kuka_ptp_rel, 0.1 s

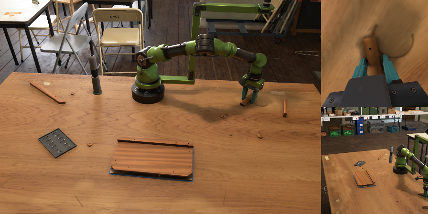R joints -57 62 53 79 -73 76 -44, 19 511 13, 0 0 -100, 64 77 0, 39. Camera 1165 121 830, -79 -4 -61, -6 100 1

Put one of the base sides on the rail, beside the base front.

GRIP(0.5)
